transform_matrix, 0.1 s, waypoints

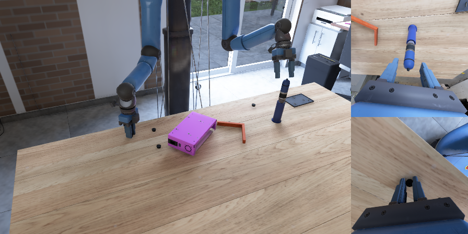R 361 -430 775, 1 0 -100, -72 70 -1, 20. L 479 296 999, 48 -11 -87, 24 97 1, 58. Base. Camera 1356 -606 1547, -77 31 -56, 37 93 0
right matrix: -0.695 -0.719 0.006 0.361 -0.719 0.695 -0.004 -0.430 -0.001 -0.007 -1.000 0.775; gripper: 0.020
left matrix: -0.843 0.238 0.483 0.479 0.210 0.971 -0.112 0.296 -0.496 0.007 -0.868 0.999; gripper: 0.058
base: 0.000 0.000 0.000

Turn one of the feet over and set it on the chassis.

right matrix: -0.695 -0.719 -0.001 0.362 -0.719 0.695 -0.002 -0.430 0.002 0.000 -1.000 0.783; gripper: 0.000
left matrix: -0.842 0.242 0.482 0.480 0.215 0.970 -0.113 0.294 -0.495 0.009 -0.869 1.007
